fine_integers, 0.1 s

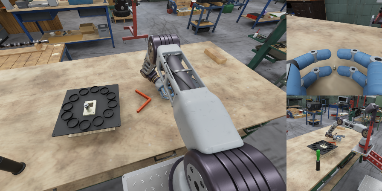R 742 -166 22, -83 -47 -29, -50 87 0, 9, tips 18 -13 131, 18 13 131, -18 13 131, -18 -13 131. Base. Head -16 48. Camera 290 168 614, 64 -18 -74, -27 -96 0
74212,-16643,2221,4820,-18173,3572,916,1804,-1256,13095,1842,1260,13058,-1842,1312,13060,-1842,-1290,13082,0,0,0,-2770,8376

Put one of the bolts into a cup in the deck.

74215,-16648,2234,4819,-18167,3571,77,1804,-873,13096,1842,767,13059,-1842,902,13049,-1842,-867,13079,0,-2,0,-2764,8376
